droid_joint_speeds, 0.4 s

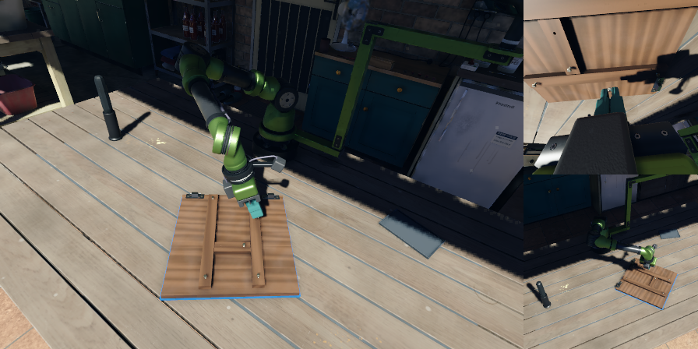R joints 35 65 81 101 -73 86 76, 366 168 80, -23 24 -94, -71 -71 -1, 6. Camera 792 431 593, -67 -40 -62, -57 82 8

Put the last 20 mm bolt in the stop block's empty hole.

[-0.26, -0.29, -0.20, -0.05, -0.37, -0.02, 0.11, 1.00]
